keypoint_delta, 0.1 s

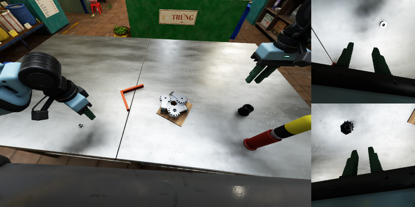R 367 278 306, 0 100 0, -100 0 5, 24. L -273 379 217, 1 100 1, -85 0 53, 42. Base. Camera 457, 0 82 58, 100 0 0

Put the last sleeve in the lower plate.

R500500500 L458514486500499500500499500 B500500500
